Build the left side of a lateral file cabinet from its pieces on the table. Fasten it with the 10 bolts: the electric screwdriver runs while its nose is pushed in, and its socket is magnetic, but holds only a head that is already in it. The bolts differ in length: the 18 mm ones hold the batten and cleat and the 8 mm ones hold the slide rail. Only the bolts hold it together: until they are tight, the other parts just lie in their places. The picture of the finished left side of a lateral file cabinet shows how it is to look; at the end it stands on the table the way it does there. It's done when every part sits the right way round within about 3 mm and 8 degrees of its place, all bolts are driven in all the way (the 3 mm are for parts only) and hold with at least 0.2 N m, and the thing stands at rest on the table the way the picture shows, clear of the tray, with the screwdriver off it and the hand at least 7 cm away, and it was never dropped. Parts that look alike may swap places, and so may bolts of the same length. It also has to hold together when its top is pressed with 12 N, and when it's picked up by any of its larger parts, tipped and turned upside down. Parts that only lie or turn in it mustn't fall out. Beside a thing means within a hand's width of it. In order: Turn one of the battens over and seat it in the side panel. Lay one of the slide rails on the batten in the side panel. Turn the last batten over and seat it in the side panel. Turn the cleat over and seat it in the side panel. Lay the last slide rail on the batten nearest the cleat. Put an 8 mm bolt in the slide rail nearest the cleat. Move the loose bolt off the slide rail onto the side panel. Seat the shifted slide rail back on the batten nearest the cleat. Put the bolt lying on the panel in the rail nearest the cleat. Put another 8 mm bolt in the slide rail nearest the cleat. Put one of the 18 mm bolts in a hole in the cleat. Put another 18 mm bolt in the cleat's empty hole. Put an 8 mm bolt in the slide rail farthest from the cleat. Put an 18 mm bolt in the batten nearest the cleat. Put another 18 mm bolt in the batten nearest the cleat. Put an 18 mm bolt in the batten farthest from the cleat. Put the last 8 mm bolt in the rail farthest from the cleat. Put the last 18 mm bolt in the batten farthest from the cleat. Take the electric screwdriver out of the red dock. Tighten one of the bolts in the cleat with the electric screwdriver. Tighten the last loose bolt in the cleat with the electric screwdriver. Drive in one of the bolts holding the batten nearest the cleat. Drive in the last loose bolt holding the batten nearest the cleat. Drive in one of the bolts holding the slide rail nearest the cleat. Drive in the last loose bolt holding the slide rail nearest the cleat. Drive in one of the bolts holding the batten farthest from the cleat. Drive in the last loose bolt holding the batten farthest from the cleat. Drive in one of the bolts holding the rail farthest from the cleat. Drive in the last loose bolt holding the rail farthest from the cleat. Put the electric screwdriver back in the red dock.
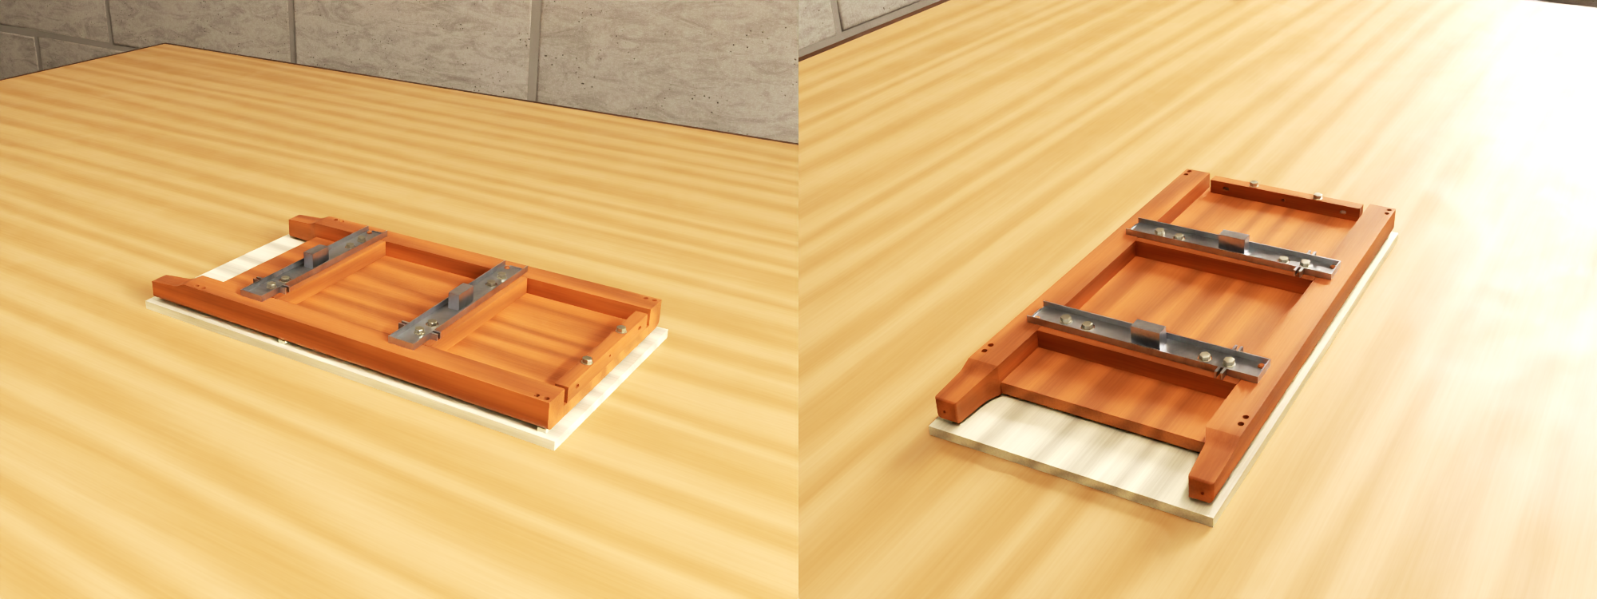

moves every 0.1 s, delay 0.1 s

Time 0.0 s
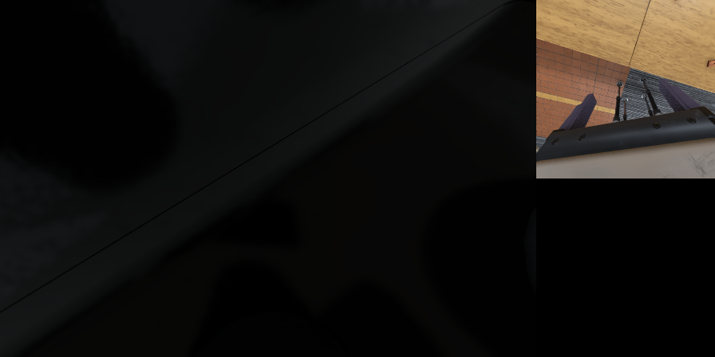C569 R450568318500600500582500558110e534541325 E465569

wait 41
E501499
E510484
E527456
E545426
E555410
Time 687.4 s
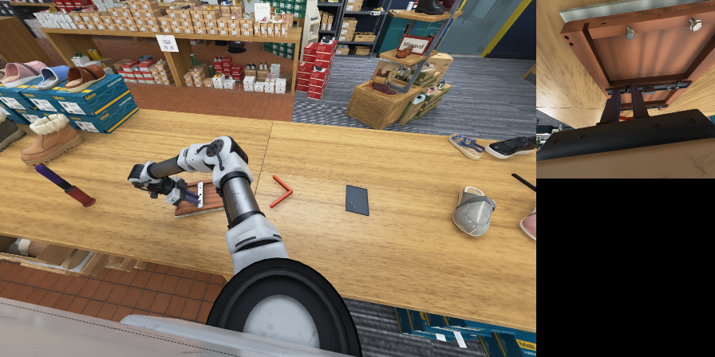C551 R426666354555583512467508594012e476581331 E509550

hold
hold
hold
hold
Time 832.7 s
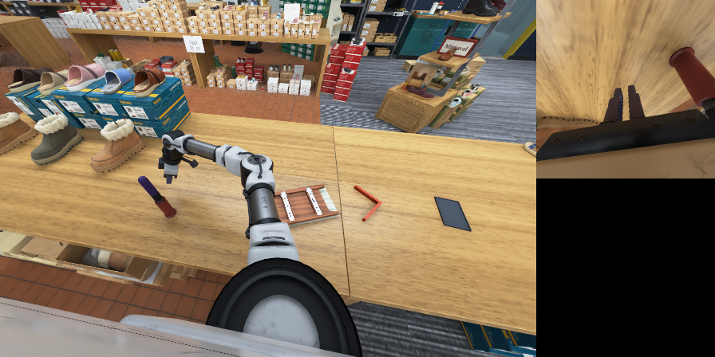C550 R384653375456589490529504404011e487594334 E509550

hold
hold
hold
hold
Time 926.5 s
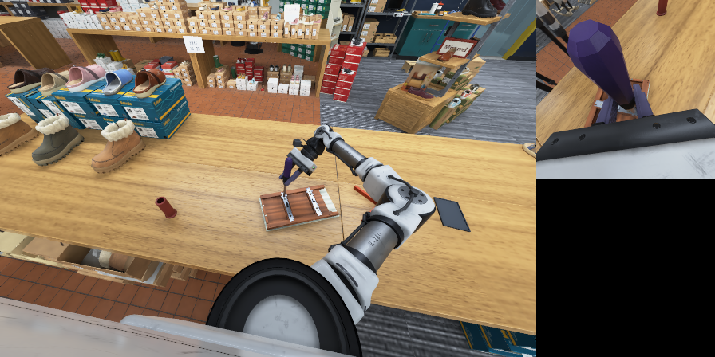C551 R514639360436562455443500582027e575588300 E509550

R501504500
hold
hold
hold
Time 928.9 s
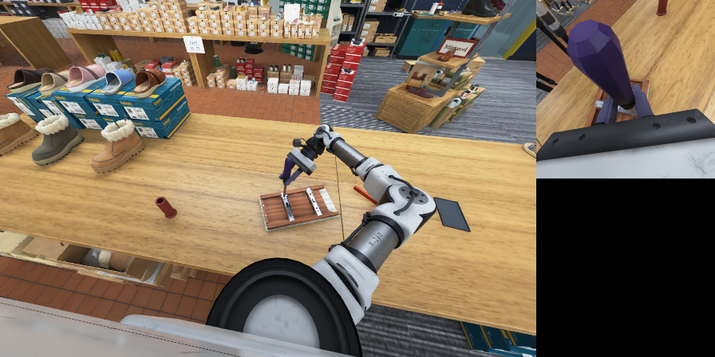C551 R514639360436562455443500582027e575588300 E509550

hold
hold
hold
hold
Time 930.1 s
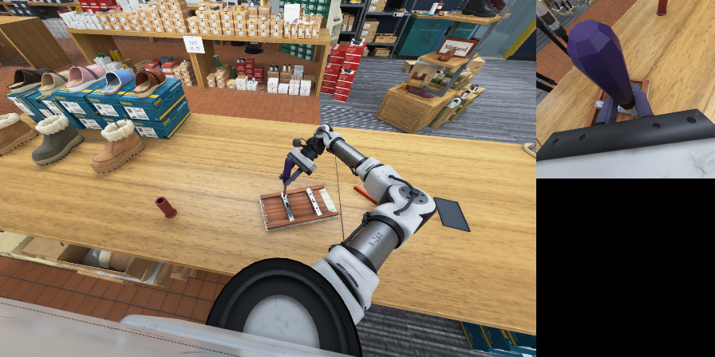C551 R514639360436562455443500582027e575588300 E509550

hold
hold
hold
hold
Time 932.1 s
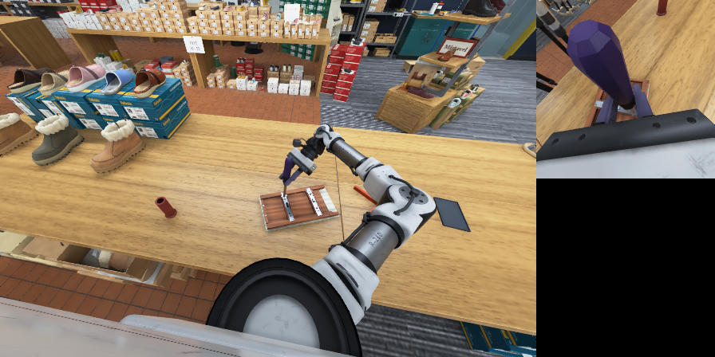C551 R514639360436562455443500582027e575588300 E509550

hold
hold
hold
hold
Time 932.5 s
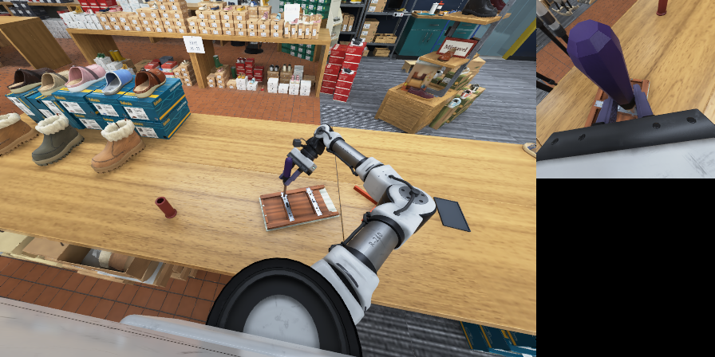C551 R514639360436562455443500582027e575588300 E509550

R501500499501500500500
R501500497503500500500
R501500494507500501500
R502501489512500502500
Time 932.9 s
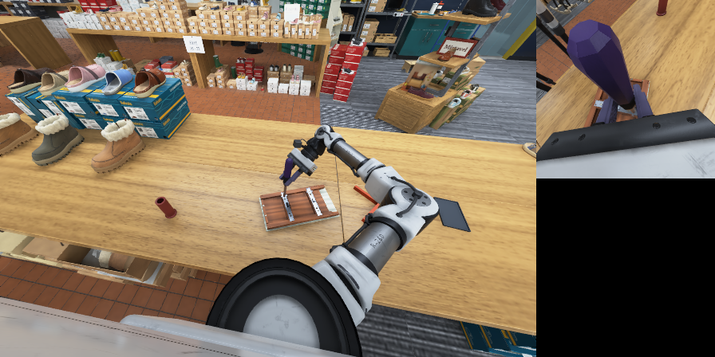C551 R514639359436563457443497582027e576588299 E509550

R504502485516500504500
R504503482519500504500
R504504482519500504500
R504503485516500504500
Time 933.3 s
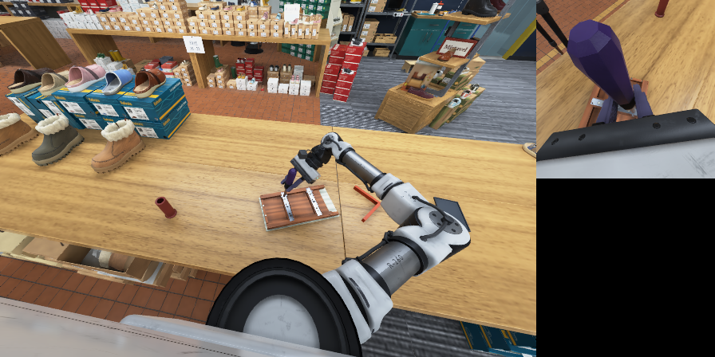C551 R515640353432568472443476579027e583589286 E509550

R504501489513500503500
R503498493508500502500
R502496496505500501500
R500494497501500501500
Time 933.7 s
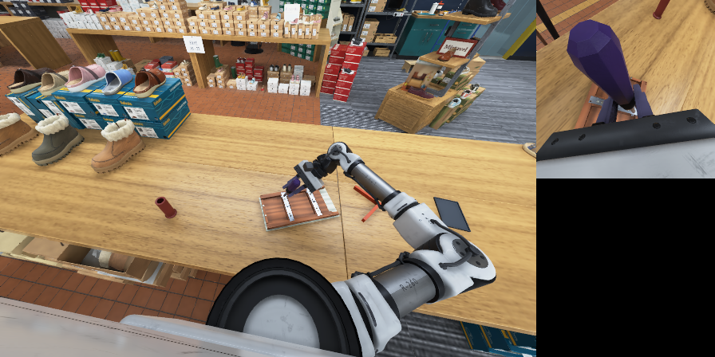C551 R517640348429569484445461574027e588593273 E509550

R500492497498501500500
R500488493494505500500
R501485489489509500500e504492491
R502485483484513499500
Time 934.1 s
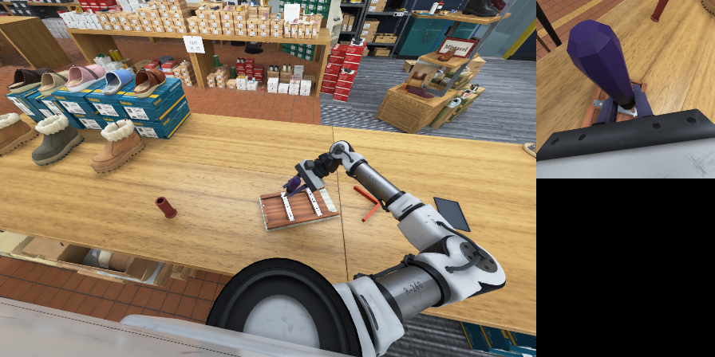C551 R517637346429568484448464578027e589591271 E509550

R504488480480515499500
R504495480479516499500
R504502483481514499500
R504507488486510499500
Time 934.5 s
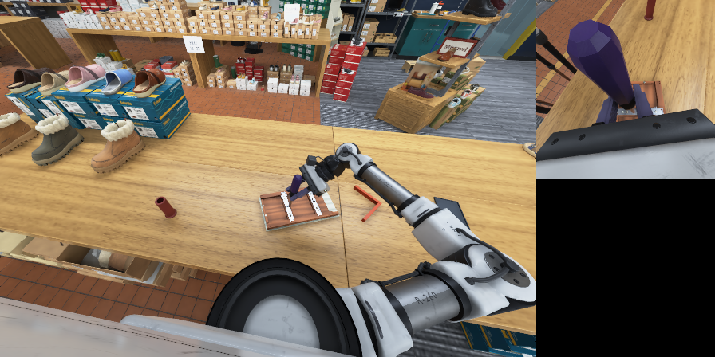C551 R518633339426565481466489594027e591586265 E509550

R503508492491506499500
R502506496496503499500
R500503499
R500501500
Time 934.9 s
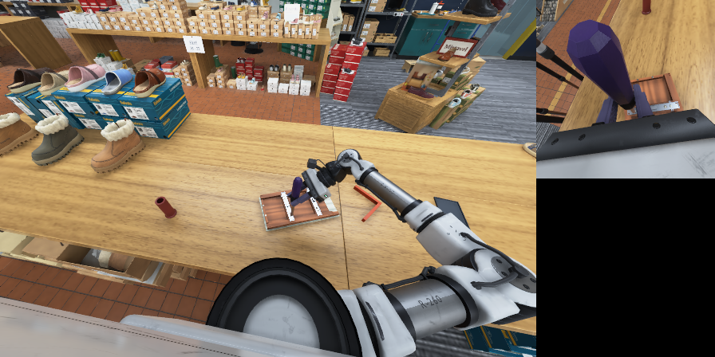C551 R519636336426564480474500597027e592585263 E509550

hold
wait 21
R499500500
hold
R499501500
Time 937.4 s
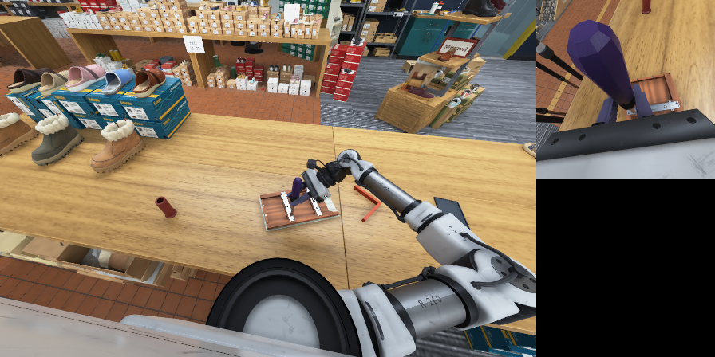C551 R519636336426564480474500597027e592585263 E509550

R499501500
R499502500
R500502500
hold
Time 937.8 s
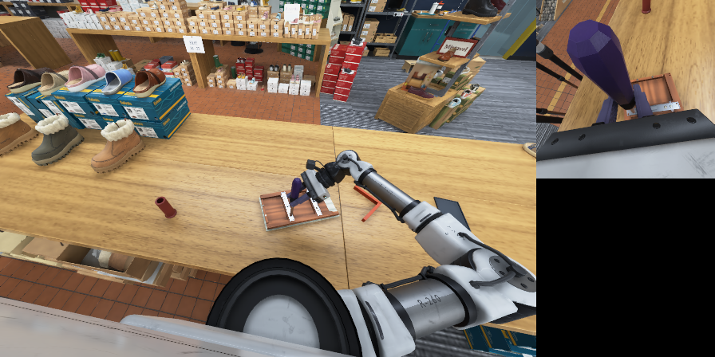C551 R519637336426564480474500597027e592585263 E509550

R500502500
R500503499
R500503499
R500503499
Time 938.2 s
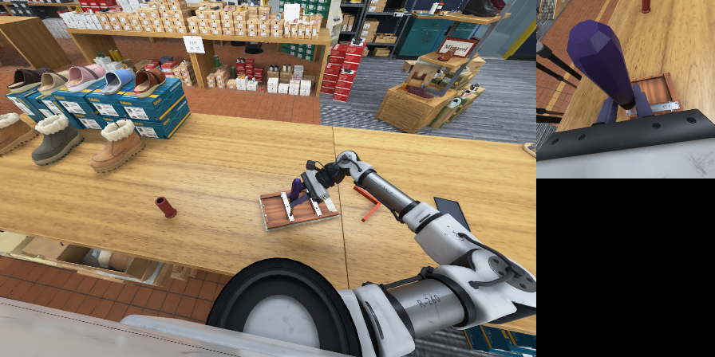C551 R519637336426564481474499597027e592586263 E509550

R499503499
R499504499
hold
R500503499
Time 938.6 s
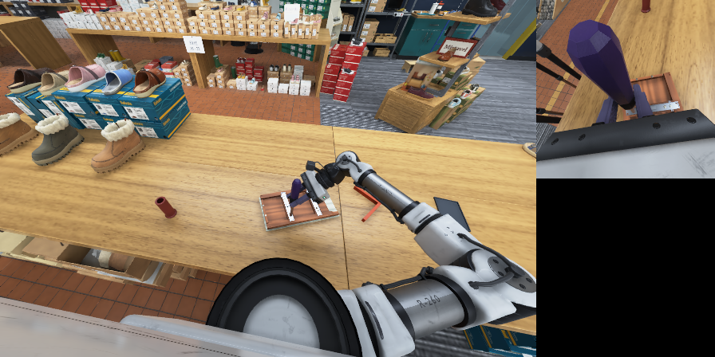C551 R519638336426564481474499597027e592586263 E509550

R500503499
hold
R500503499
hold
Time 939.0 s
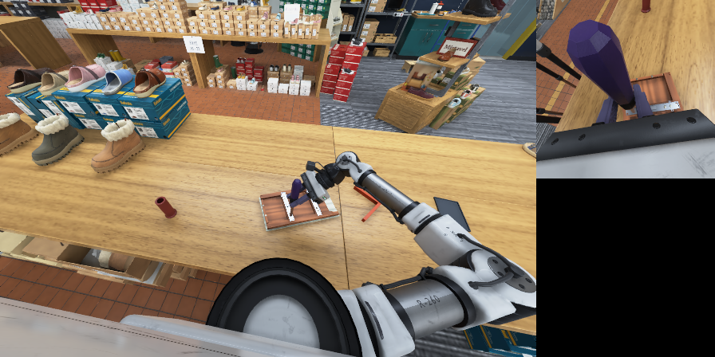C551 R519638336426564481474499597027e592586263 E509550

hold
hold
hold
hold
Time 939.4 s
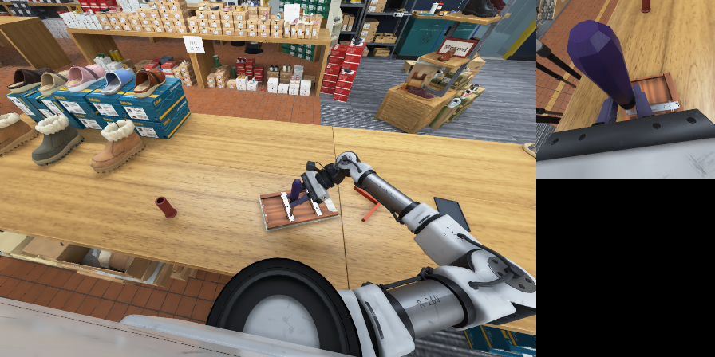C551 R519638336425564481474499597027e592586263 E509550

R500502499
R500500499
R500498499
R500498499
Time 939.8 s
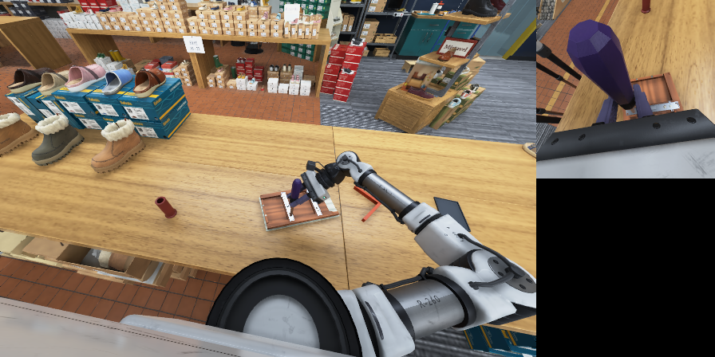C551 R519638336425564481474499597027e592586263 E509550

R500498499
hold
hold
R500499499
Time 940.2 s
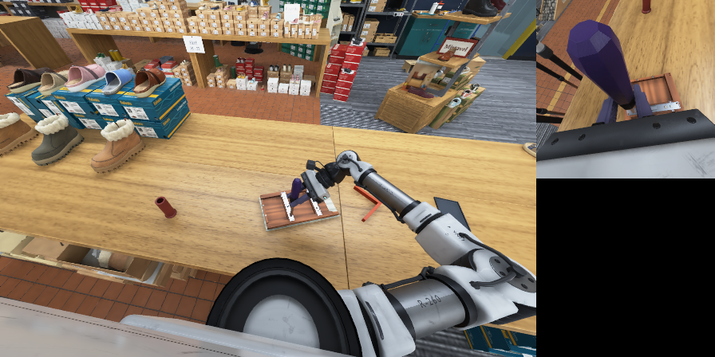C551 R519637336426564480474500597027e592585263 E509550

hold
R500500499
hold
R500501500
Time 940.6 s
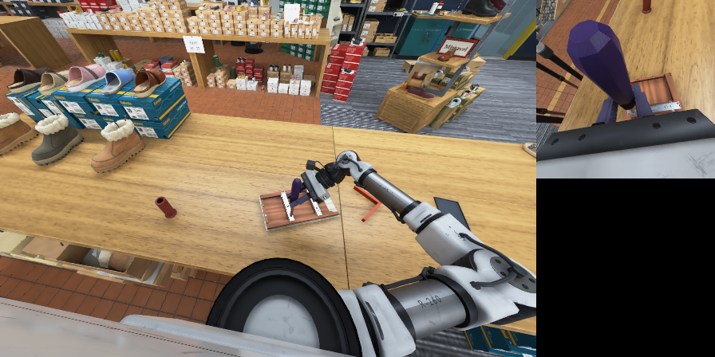C551 R519637335426564480474500597027e592585263 E509550

hold
hold
R500502500
R500503500
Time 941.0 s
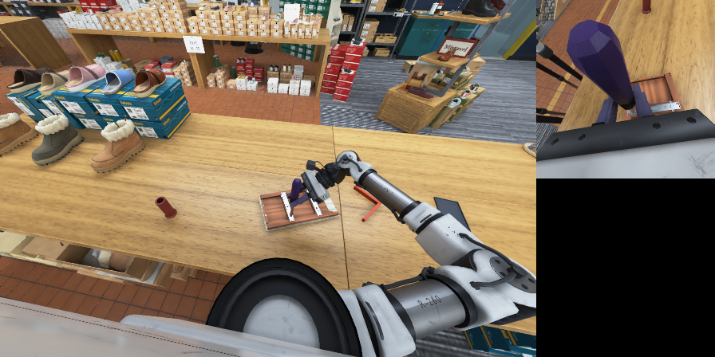C551 R519637336426564480474499597027e592585263 E509550

hold
R500504501
hold
R500504501
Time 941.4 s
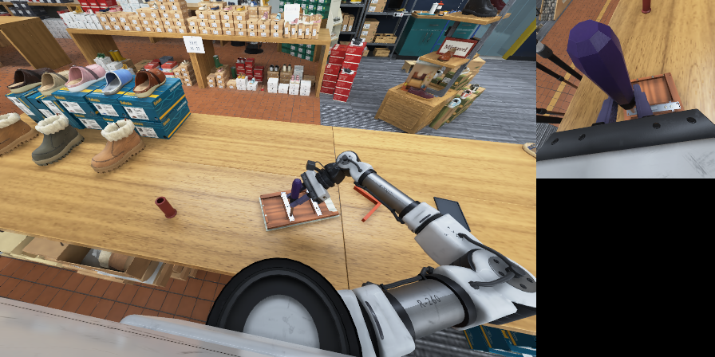C551 R519638336425564480474499597027e592586263 E509550

R501504500
hold
R501504499
R500504499
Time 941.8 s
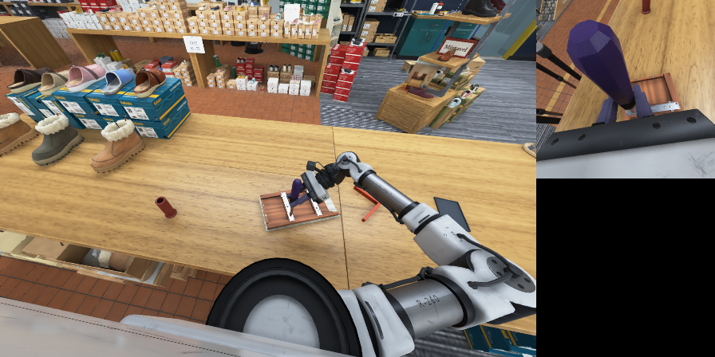C551 R519638336425563481474499597027e592586263 E509550

hold
hold
hold
hold
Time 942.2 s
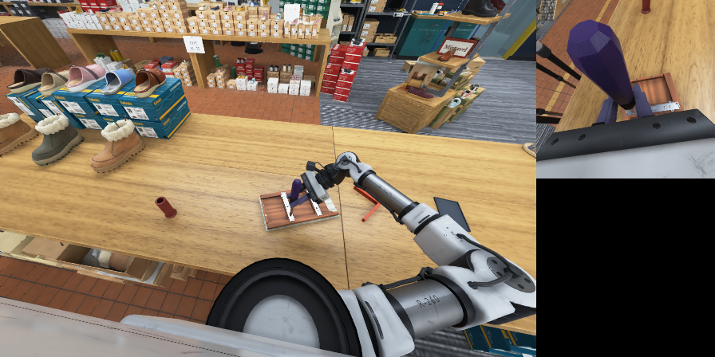C551 R519638336425563481474498597027e592586263 E509550

hold
hold
hold
R501501500
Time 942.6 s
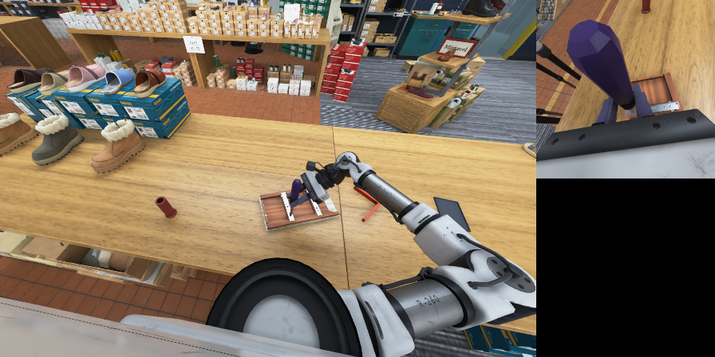C551 R519638336425563481474498597027e592586263 E509550

R501499500
R500498499
R500498499
hold
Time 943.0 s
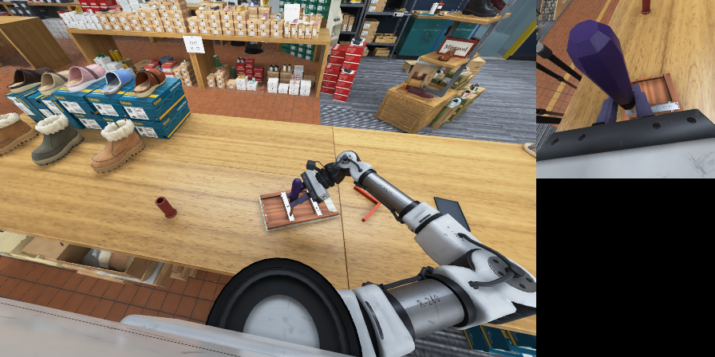C551 R519637336425564481474499597027e592586263 E509550

R501499498
hold
R501500498
hold
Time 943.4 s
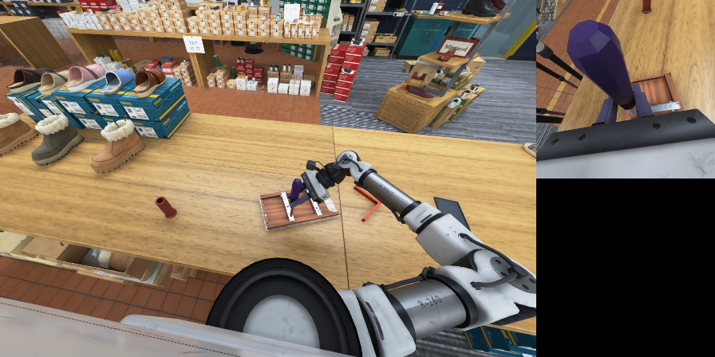C551 R519637335426564480474499597027e592585263 E509550

hold
R500501501
hold
hold
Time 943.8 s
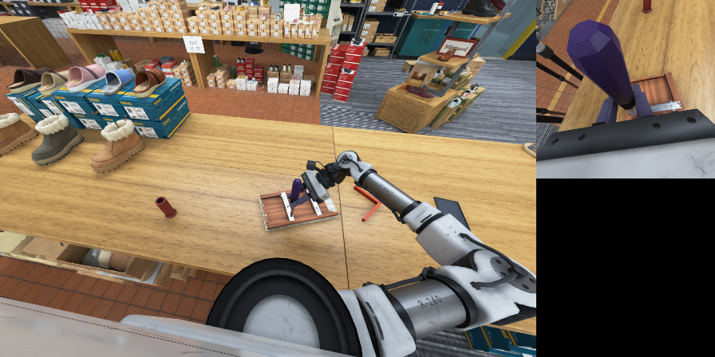C551 R519637335426564480474500597027e592585263 E509550

R500502501
R500503501
hold
R500504501
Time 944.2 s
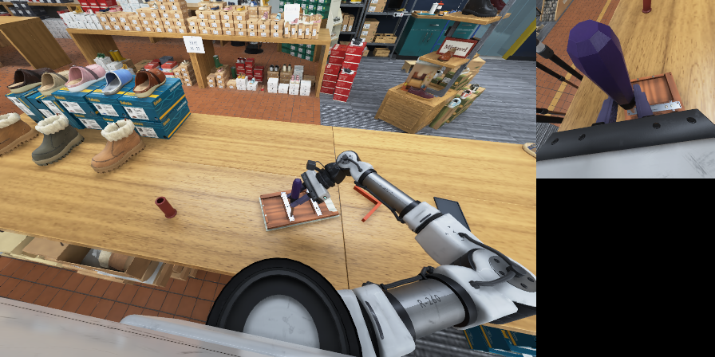C551 R519637336426564480474500597027e592585263 E509550

hold
R499504501
R499504501
R500504501
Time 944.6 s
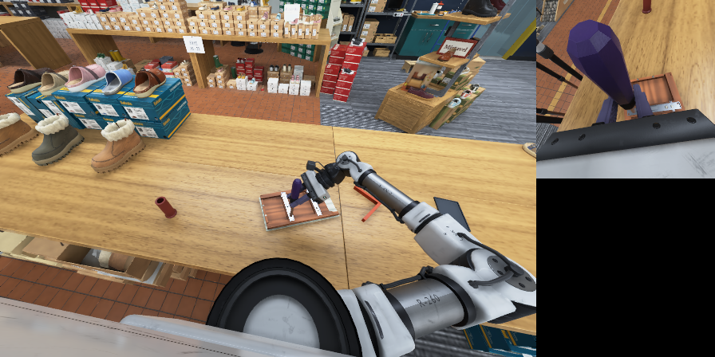C551 R519638336425563480474500597027e592586263 E509550

hold
R500504500
hold
hold
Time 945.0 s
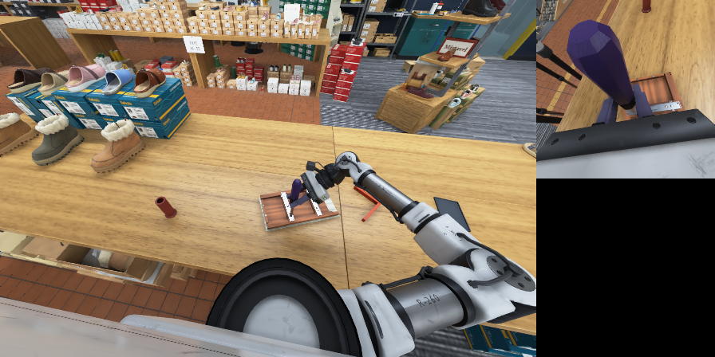C551 R519638336425563480474500597027e592586263 E509550

hold
hold
hold
hold
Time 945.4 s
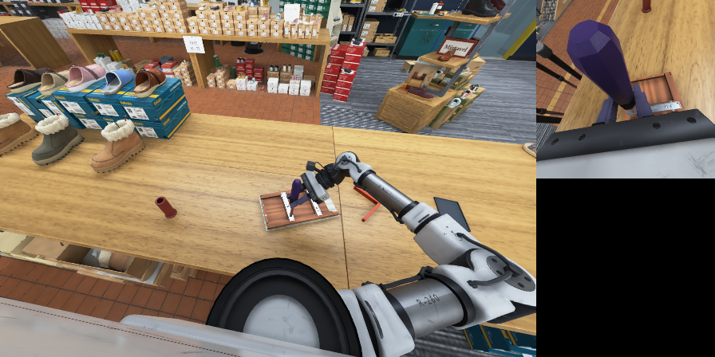C551 R519638336425564480474500597027e592586263 E509550

hold
R500503500
R500504500
hold
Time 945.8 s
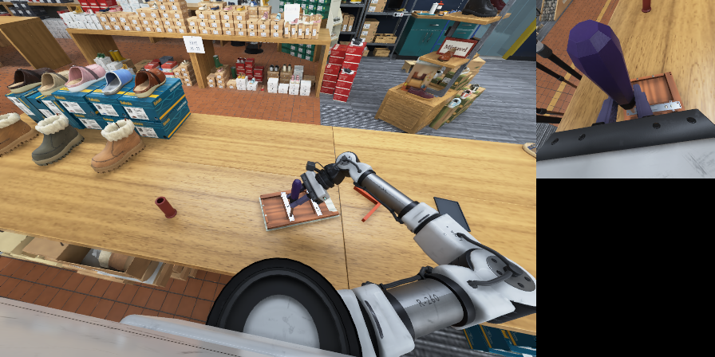C551 R519638336425564480474500597027e592586263 E509550

hold
hold
hold
hold
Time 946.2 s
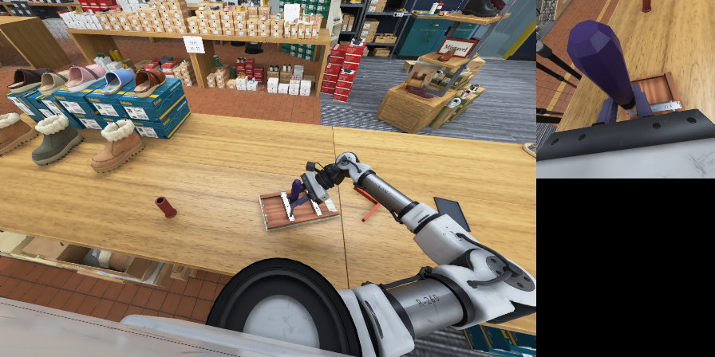C551 R519639336425564480474500597027e592586263 E509550

R499503500
hold
R500503500
R500503500
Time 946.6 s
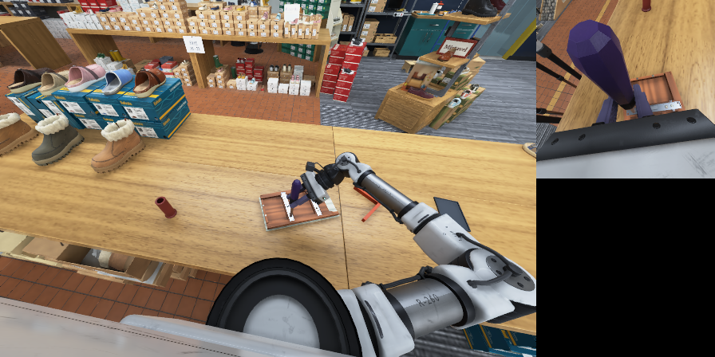C551 R519639336426564480474500597027e592586263 E509550

hold
hold
hold
hold
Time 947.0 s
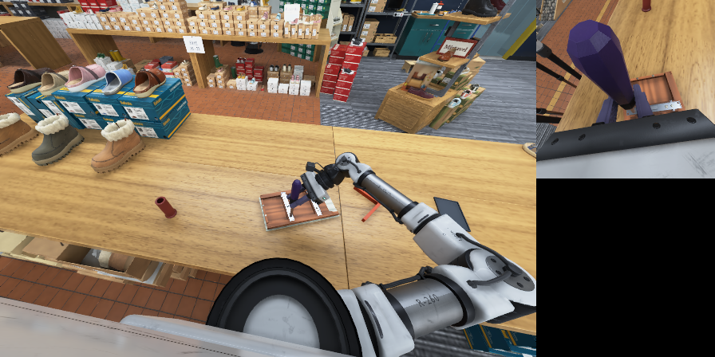C551 R519639336426564480474500596027e592586263 E509550

hold
R500503501
hold
hold
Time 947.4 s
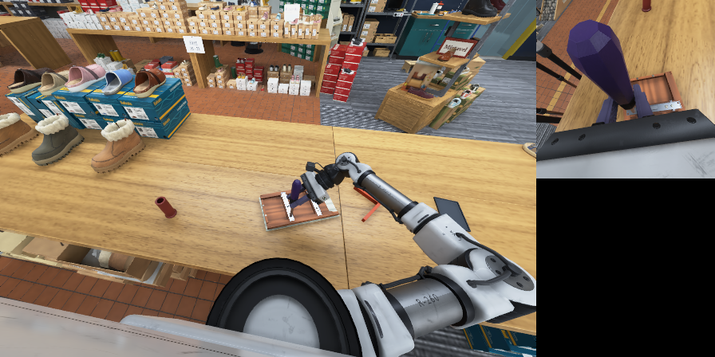C551 R519639336425564480474500597027e592586263 E509550

hold
R500503500
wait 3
R500502500
R500500500
R500499500
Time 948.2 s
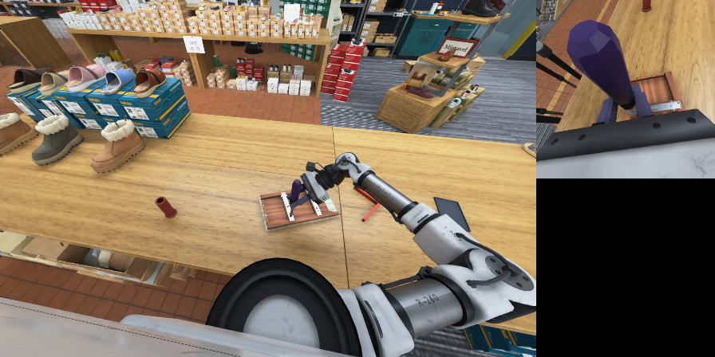C551 R519639336425563480474500597027e592586263 E509550

R500499500
hold
hold
hold
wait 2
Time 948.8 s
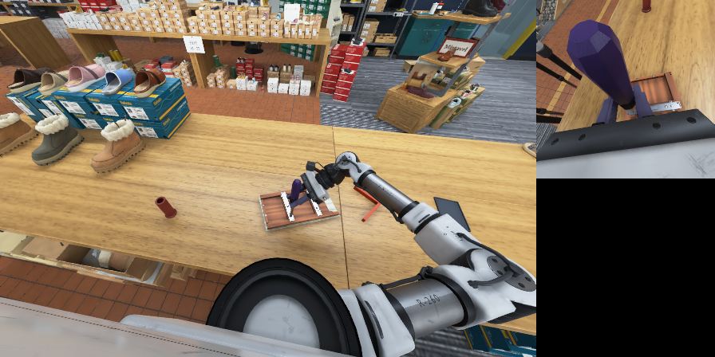C551 R519638336425564480474500597027e592586263 E509550

hold
R500501500
R500503500
R500504500
R500504501
R500504501
hold
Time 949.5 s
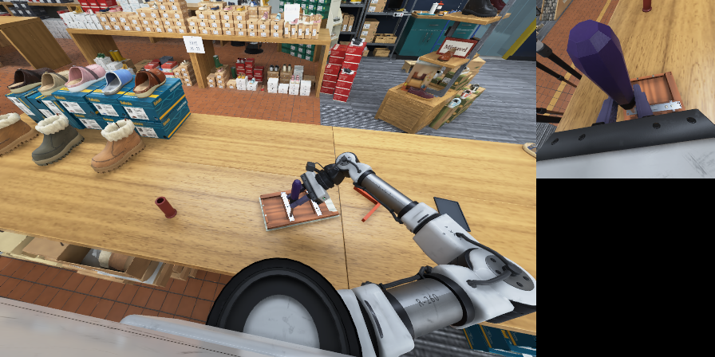C551 R519639336425564480473500596027e592586263 E509550

hold
R499503500
hold
hold
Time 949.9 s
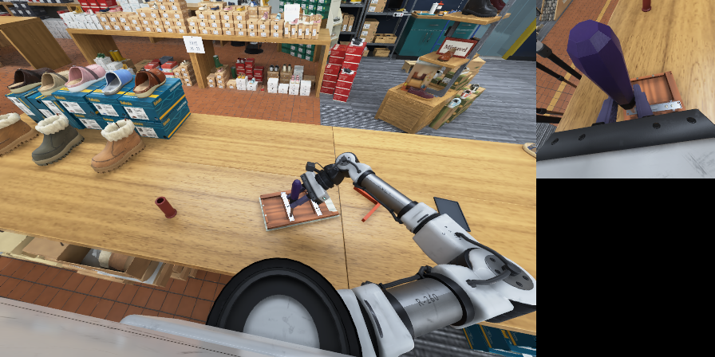C551 R519639336426564480474500597027e592586264 E509550

hold
hold
hold
hold
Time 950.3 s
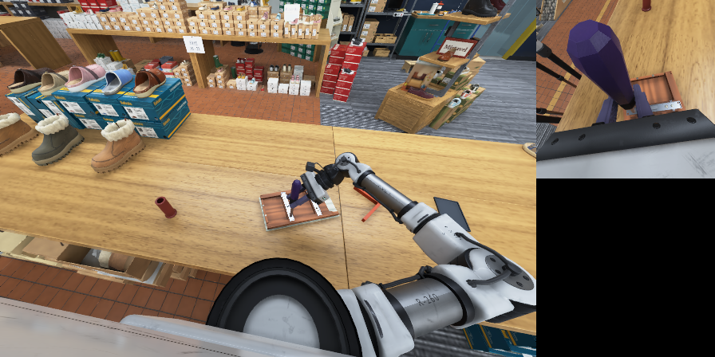C551 R519639336426564480474500597027e592586264 E509550

hold
hold
R500502500
R500500501
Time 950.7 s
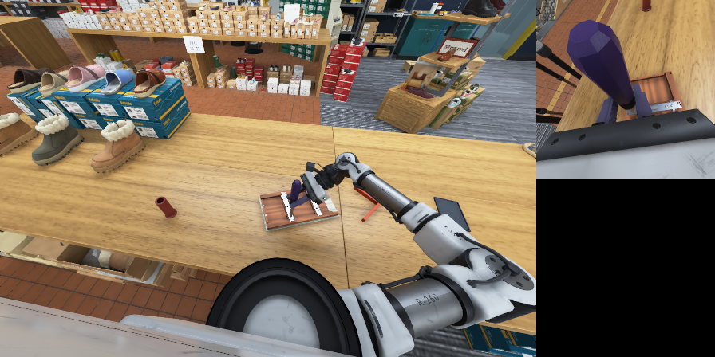C551 R519639336426564480474500597027e592586264 E509550

R500499500e500504499
R500499500
hold
hold
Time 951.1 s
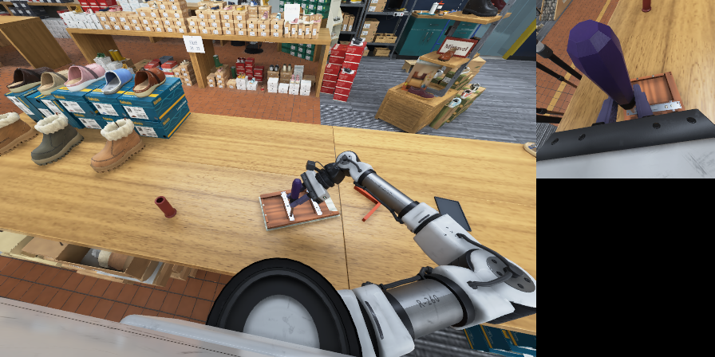C550 R514635336425564481475500597027e586584262 E509550

R500500500
hold
hold
hold
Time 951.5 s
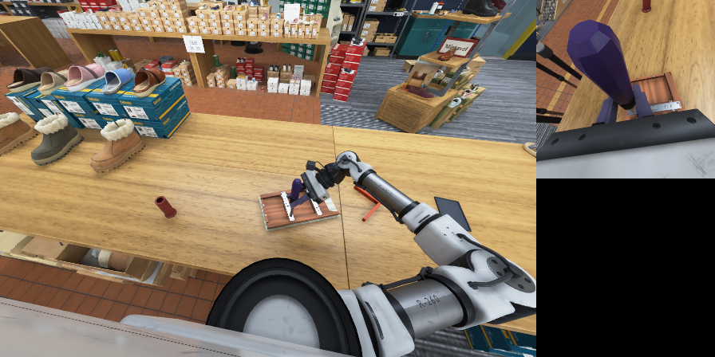C550 R514635336425564481475500597027e586584262 E509550

hold
hold
hold
hold
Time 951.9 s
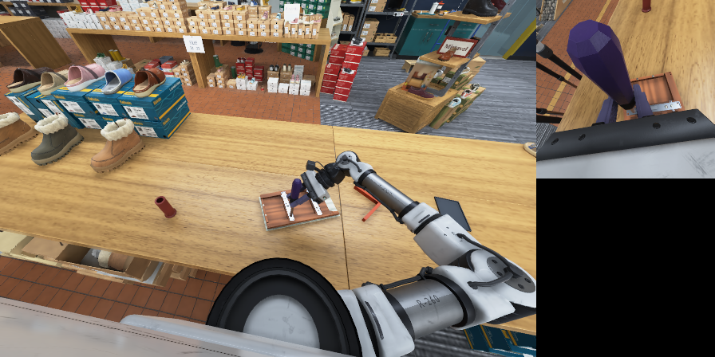C550 R514635336425564481475500597027e586584262 E509550

hold
hold
hold
hold
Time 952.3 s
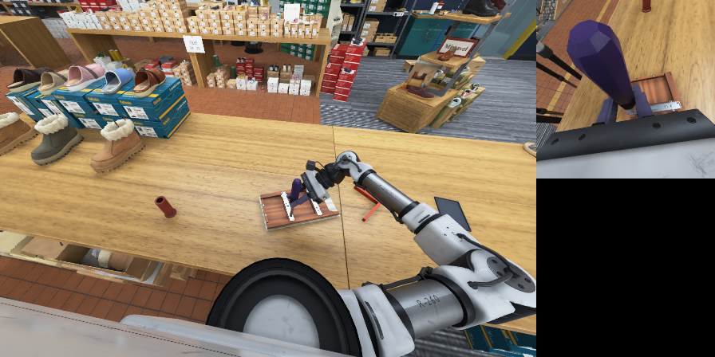C550 R514635336425564481475500597027e586584262 E509550

hold
hold
hold
hold
